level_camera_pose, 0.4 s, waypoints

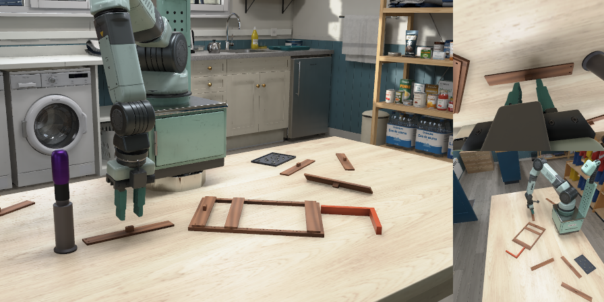R -214 431 1181, -8 99 13, -81 1 -58, 33. Camera 1243, 0 24 97, 100 -1 0
R446608545492599513419501442033

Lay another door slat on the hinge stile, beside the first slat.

R446615545493599511417500445029
